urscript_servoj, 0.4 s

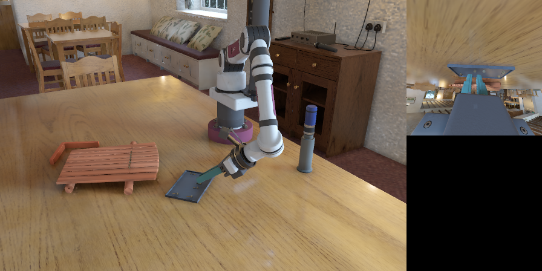R joints -70 63 85 -67 88 -52, 263 269 30, 44 -65 -62, 83 56 0, 10. Camera 664 1038 550, -43 -81 -41, -88 47 -1
servoj([-1.2201, 1.0923, 1.4922, -1.1724, 1.5313, -0.9144])
rq_move(223)

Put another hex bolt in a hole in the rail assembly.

servoj([-1.2229, 1.1133, 1.4973, -1.1800, 1.5045, -0.8766])
